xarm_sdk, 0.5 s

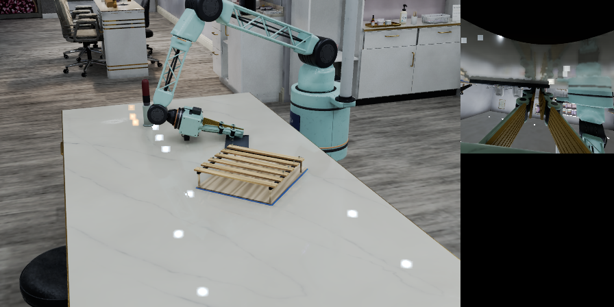R 512 295 27, -94 23 -26, -26 -96 7, 11. Base. Camera 1115 2313 786, -25 -89 -38, -96 28 -1
arm.set_servo_cartesian([511.6, 295.5, 26.8, 164.6, 74.4, -29.9])
arm.set_gripper_position(53)
base.move(0.0, 0.0, 0.0)

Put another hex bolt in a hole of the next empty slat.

arm.set_servo_cartesian([511.8, 295.6, 24.1, 164.2, 74.5, -30.3])
arm.set_gripper_position(0)
